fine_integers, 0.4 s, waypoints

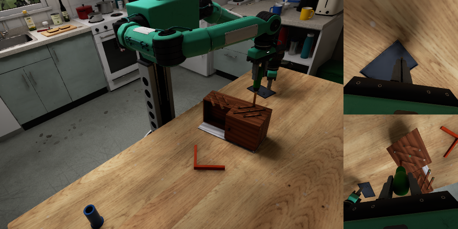R 602 29 1084, 1 0 -100, -21 -98 0, 34. L 486 399 805, 4 -6 -100, 50 -86 7, 2. Base. Camera 1002 -740 1544, -63 47 -61, 65 75 -10
60152,2919,108364,31236,-3320,190,3398,48611,39928,80474,29681,8036,284,155,0,0,0

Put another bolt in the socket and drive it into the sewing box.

60104,2949,107900,31260,-3320,60,41,50126,36354,82692,28669,4323,999,8,-1,-4,-4
